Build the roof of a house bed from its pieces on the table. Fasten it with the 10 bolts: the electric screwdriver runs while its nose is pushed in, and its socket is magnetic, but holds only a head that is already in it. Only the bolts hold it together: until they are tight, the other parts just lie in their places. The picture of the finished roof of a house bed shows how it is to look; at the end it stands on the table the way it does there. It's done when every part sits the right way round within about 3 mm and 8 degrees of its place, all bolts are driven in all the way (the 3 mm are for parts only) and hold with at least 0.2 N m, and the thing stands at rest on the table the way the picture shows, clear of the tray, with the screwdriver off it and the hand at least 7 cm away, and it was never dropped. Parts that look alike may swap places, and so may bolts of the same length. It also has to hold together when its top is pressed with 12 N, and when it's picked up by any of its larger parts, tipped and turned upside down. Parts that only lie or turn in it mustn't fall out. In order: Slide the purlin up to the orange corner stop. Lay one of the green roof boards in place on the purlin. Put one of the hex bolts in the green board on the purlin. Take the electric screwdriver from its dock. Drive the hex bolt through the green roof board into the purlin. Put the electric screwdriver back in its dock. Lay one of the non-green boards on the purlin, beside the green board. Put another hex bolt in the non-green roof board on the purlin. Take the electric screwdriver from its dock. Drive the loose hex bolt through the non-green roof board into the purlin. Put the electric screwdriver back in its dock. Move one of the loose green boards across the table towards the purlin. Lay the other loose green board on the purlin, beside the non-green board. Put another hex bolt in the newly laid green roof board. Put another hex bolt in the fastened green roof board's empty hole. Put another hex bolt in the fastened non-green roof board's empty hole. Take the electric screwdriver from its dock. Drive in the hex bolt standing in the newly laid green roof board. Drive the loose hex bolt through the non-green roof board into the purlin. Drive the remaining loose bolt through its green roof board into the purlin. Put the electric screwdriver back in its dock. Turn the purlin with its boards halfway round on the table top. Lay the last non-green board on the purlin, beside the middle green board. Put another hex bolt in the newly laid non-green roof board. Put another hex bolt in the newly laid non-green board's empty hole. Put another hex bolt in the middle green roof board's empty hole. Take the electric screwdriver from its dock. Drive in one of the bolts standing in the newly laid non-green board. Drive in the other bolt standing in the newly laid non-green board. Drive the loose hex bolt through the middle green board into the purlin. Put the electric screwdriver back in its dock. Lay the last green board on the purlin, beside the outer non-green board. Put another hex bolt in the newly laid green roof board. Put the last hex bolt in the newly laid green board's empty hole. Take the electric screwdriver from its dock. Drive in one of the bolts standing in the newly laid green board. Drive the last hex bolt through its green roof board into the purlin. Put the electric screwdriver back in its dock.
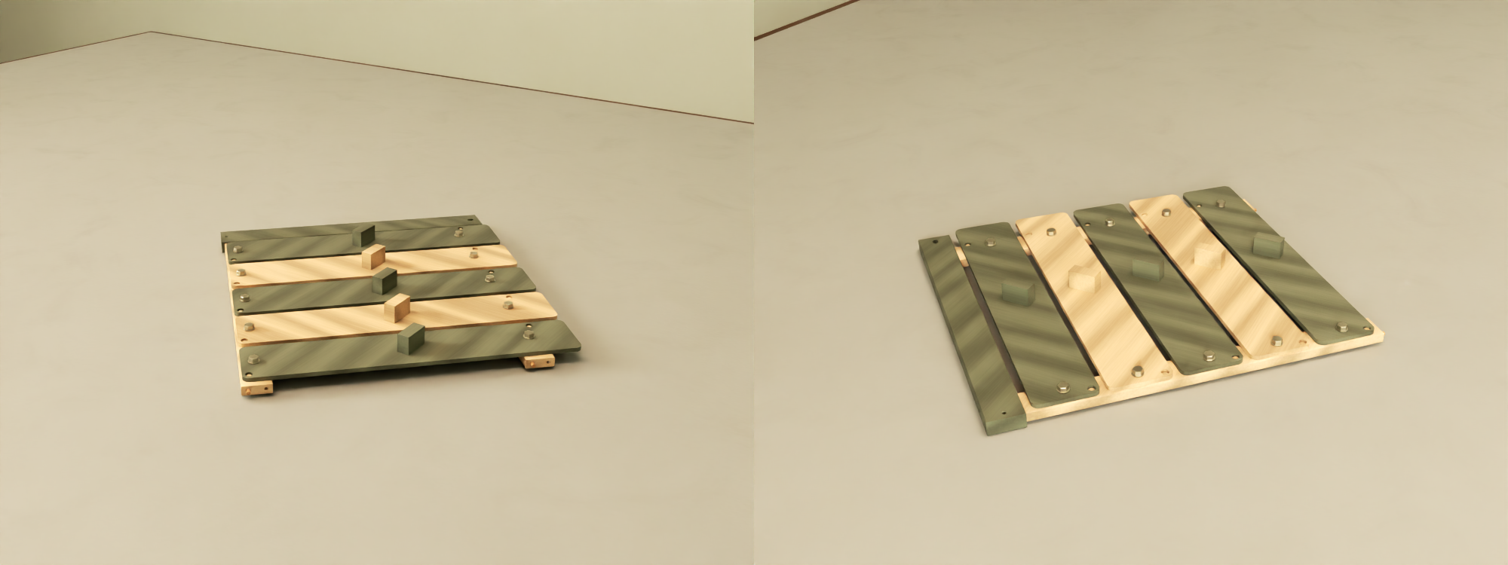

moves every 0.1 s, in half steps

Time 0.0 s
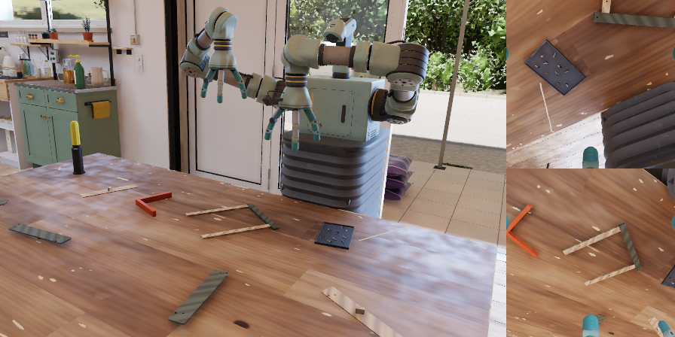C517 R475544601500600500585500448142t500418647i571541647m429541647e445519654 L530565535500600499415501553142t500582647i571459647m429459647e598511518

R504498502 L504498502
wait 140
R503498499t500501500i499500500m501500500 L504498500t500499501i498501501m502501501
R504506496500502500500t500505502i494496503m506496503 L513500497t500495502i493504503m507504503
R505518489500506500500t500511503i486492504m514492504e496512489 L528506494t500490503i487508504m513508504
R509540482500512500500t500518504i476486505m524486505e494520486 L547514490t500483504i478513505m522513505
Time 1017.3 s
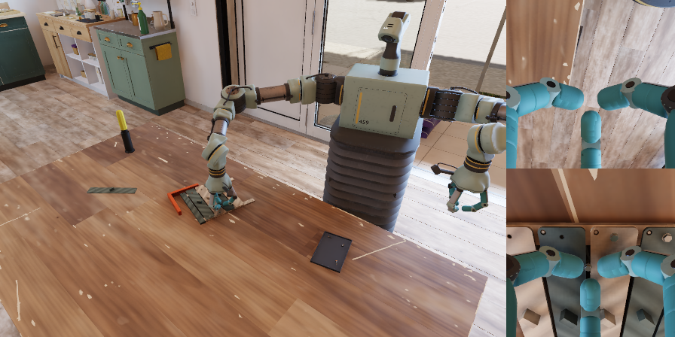C534 R465707494500600500400500496015t500484633i513508633m487507633e479627561 L650668440499600499497501600015t500515632i513492633m486492633e720606449

R505472504
R503478503
R503486503
hold
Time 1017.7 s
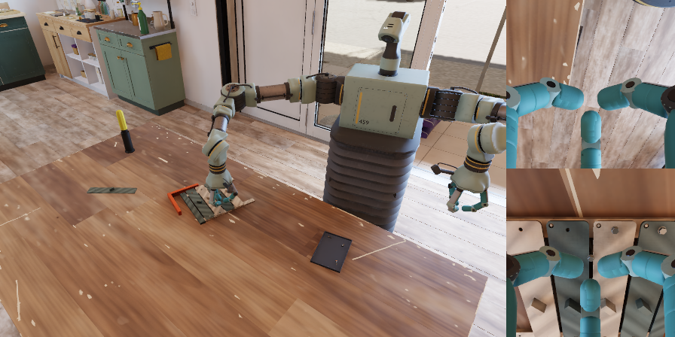C534 R466704495500600499400500496015t500484633i514508633m486508633e479625562 L650668440499600499497501600015t500515632i513492633m486492633e720606449

hold
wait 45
R501500503
R501506503
R501514503
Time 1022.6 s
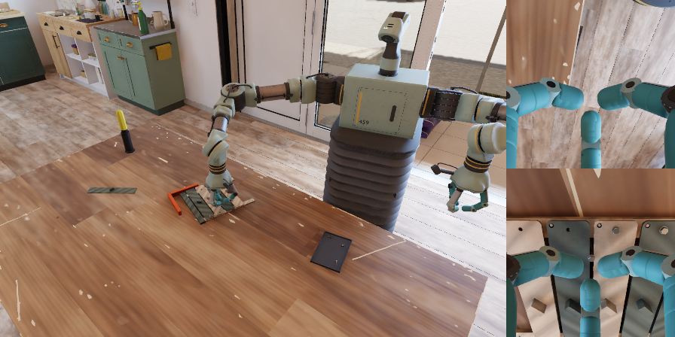C534 R466705495500600500400500496015t500484633i514508633m486508633e479626562 L650668440499600499497501600015t500515632i513492633m486492633e720606449

R501516503
R499516502
R499512502
R502508501
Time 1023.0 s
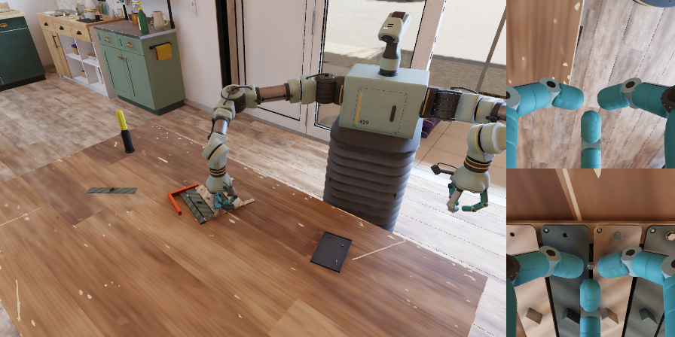C534 R466708495500600500400500496015t500484633i514508633m486508633e479627562 L650668440499600499497501600015t500515632i513492633m486492633e720606449

R502504501
R502502501
hold
R501500503
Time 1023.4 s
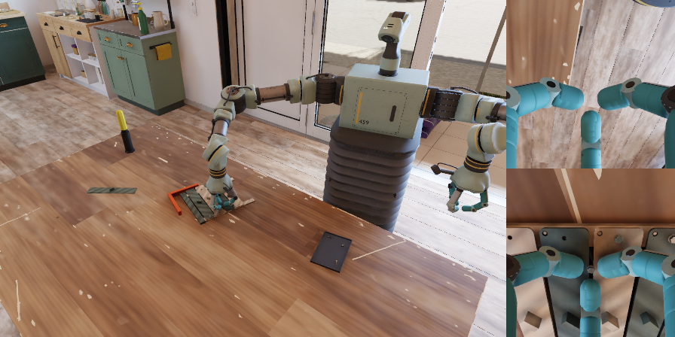C534 R466709495500600499400500496015t500484633i514508633m486508633e479628561 L650668440499600499497501600015t500515632i513492633m486492633e720606449

Rt500501500i499500500m501500500
Rt500506500i496498500m505498500
Rt500503500i497498500m503499500
Rt500501499i498499499m502499499
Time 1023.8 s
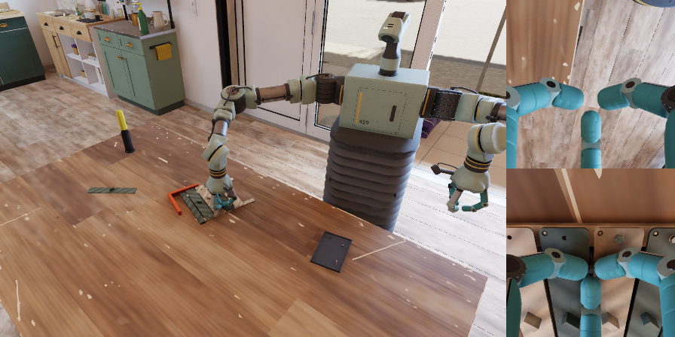C534 R466709495500600499400500496008t500488632i510506632m490506632e479628562 L650668440499600499497501600015t500515632i513492633m486492633e720606449

Rt500501499i498499499m502499499
R500496500t500499500i499500500m499500500
Rt500500501i500500501m499500500
R500496500
R500498500
R500498500
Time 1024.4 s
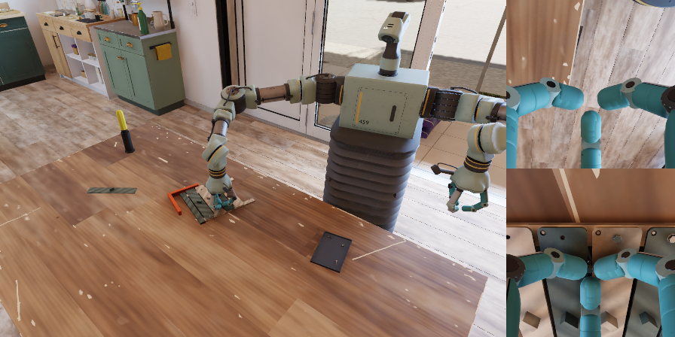C534 R465709495500600499400500496008t500488633i510506633m489506632e479628561 L650668440499600499497501600015t500515632i513492633m486492633e720606449

R500498500
R500498500
R500498500t500499500i501500500
Ri502501500
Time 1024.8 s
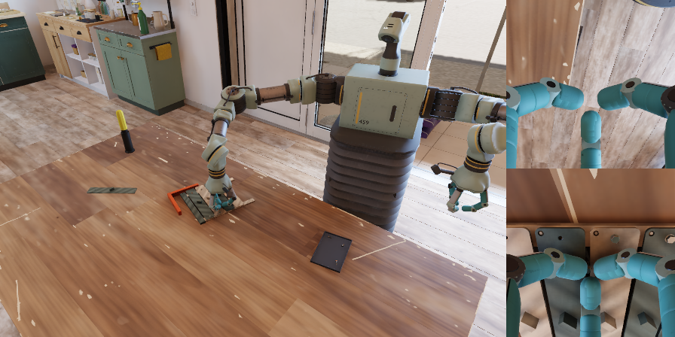C534 R465709494500600499400500496008t500488633i510506633m489506632e479628561 L650668440499600499497501600015t500515632i513492633m486492633e720606449

R500496500i501501500
R502494501t500496500i503502500m497502501
R504492501
R503488503t500498500m498501500
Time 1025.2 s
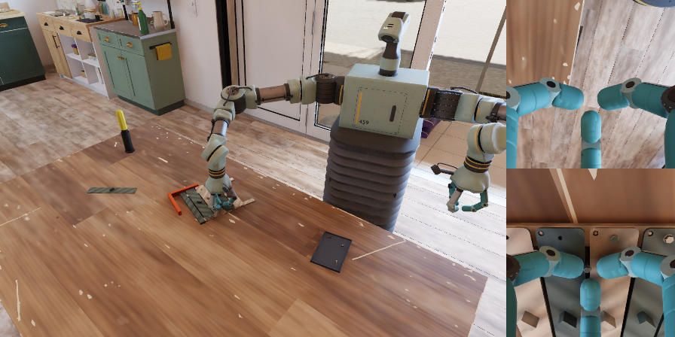C534 R465708494500600500400500496015t500484633i513508633m487508633e479628561 L650668440499600499497501600015t500515632i513492633m486492633e720606449

R503480503
R503474503
R503472503
R503476503
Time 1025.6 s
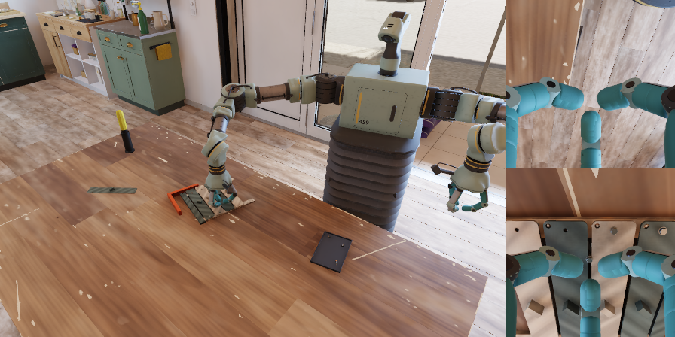C534 R465704495500600499400500496015t500484633i514508633m487508632e479626562 L650668440499600499497501600015t500515632i513492633m486492633e720606449

R501486503
hold
hold
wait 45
R504502501
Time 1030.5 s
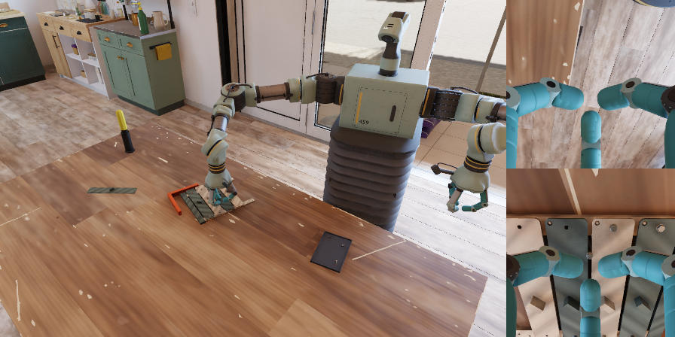C534 R465704495500600499400500496015t500484633i514508633m487508632e479625562 L650668440499600499497501600015t500515632i513492633m486492633e720606449

R504510501
R504516501
R504518501
R502514501
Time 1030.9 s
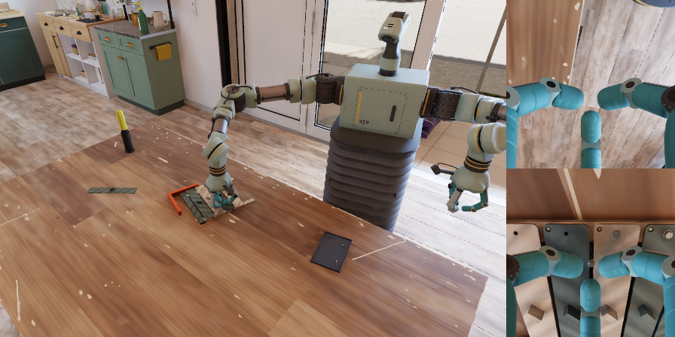C534 R466707495500600500400500496015t500484633i514508633m487508632e479627562 L650668440499600499497501600015t500515632i513492633m486492633e720606449

R502510501
R499506502
R501506503
hold
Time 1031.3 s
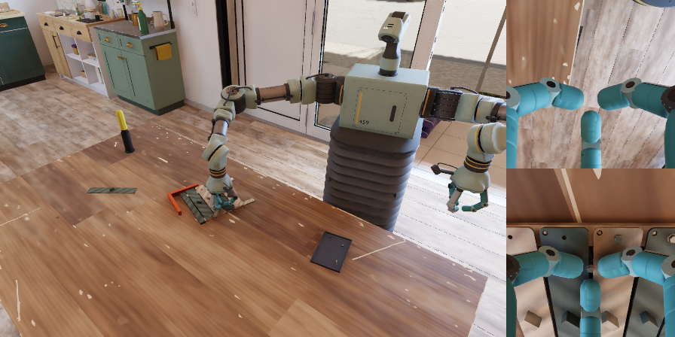C534 R466709495500600500400500496015t500484633i514508633m487508632e479628561 L650668440499600499497501600015t500515632i513492633m486492633e720606449

R502500501
hold
Rt500506500i495497500m504498500
hold
Rt500505500m504498500
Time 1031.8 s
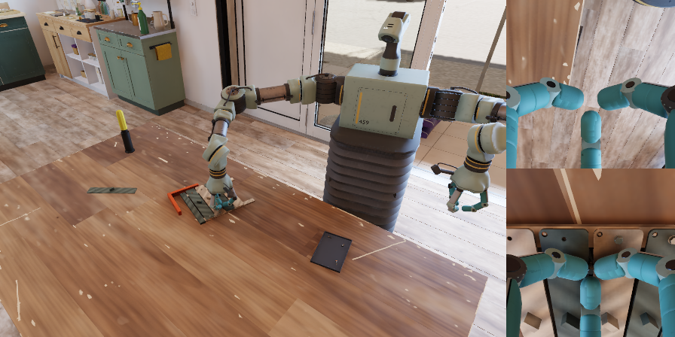C534 R466709495500600499400500496007t500489633i510506633m490506633e479628561 L650668440499600499497501600015t500515632i513492633m486492633e720606449

Rt500505500i495497500m504497500
Rt500505500i495497500m504497500
Rt500505500i495497500m504497500
Rt500495499i504502499m498502499
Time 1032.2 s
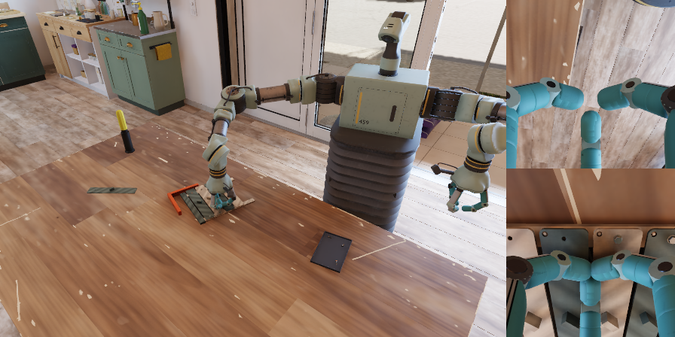C534 R466709495500600499400500496001t500492634i507504634m492505634e479628561 L650668440499600499497501600015t500515632i513492633m486492633e720606449

Rt500494498m497502498
Ri505502498
Rt500499500i502501500m498501500
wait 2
R500496500
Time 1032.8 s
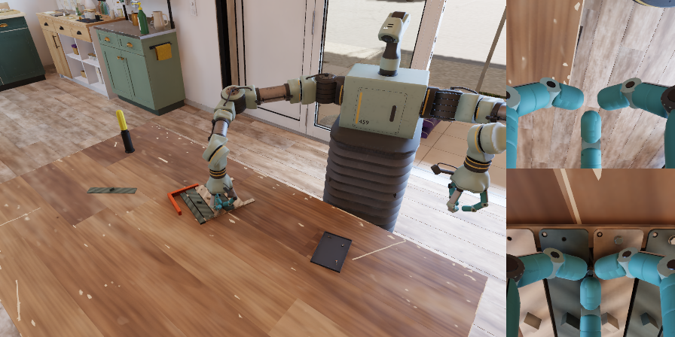C534 R466709495500600500400500496009t500488633i511506633m489506632e479628561 L650668440499600499497501600015t500515632i513492633m486492633e720606449

R498496499
R498498499
R498498499
hold
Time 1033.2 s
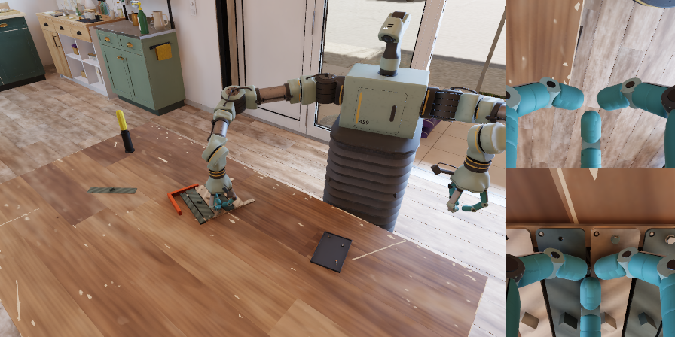C534 R465709494500600500400500496009t500488633i511506633m489506632e479628561 L650668440499600499497501600015t500515632i513492633m486492633e720606449

R500496500
Rt500499500i501500500m499500500
hold
R502496501t500497500i502501500m498501500
R502494501
R503490503
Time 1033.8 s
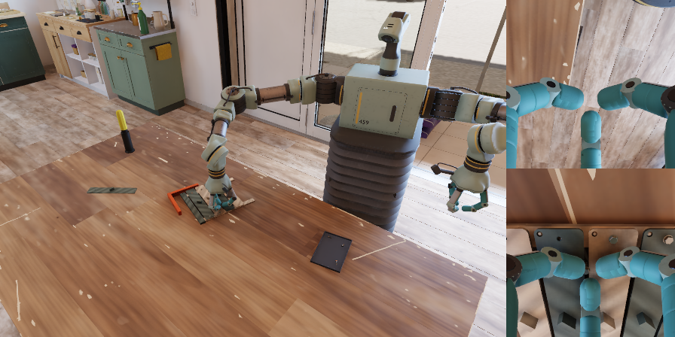C534 R465709494500600500400500496013t500485633i513507633m487507632e479628561 L650668440499600499497501600015t500515632i513492633m486492633e720606449

R505484504i501501500
R504478506
R505472504
R503474503
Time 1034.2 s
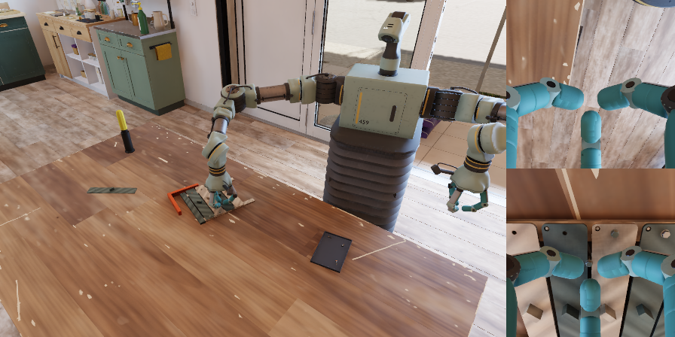C534 R466706495500600499400500496014t500485632i514508633m487507632e479626562 L650668440499600499497501600015t500515632i513492633m486492633e720606449

R502482501
R501492503
hold
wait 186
R502496501
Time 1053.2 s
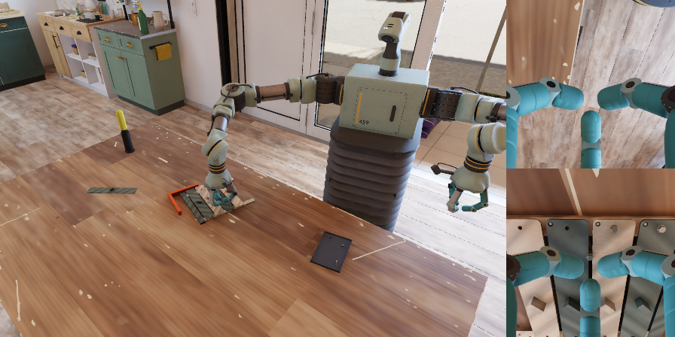C534 R466704495500600499400500496014t500485632i514508633m487507632e479625562 L650668440499600499497501600015t500515632i513492633m486492633e720606449

R504490501500502500500
R509482499500504500500
R521476492500510500500
R539476483501518498500
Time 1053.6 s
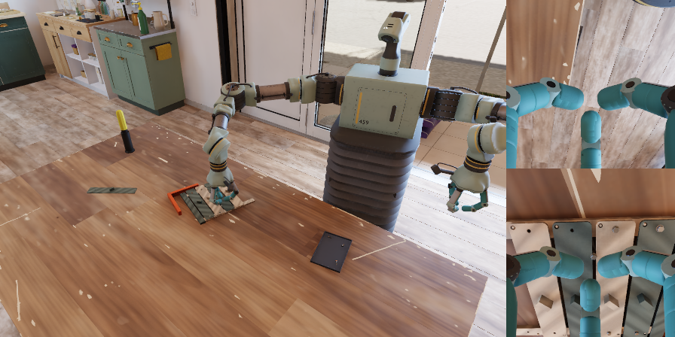C534 R468701494500600500400500500014t500485632i514508633m487507632e479625562 L650668440499600499497501600015t500515632i513492633m486492633e720606449

R564482473501528498500
R583488464503536499500i499500500
R598494458503542499500
R605500457503544499500
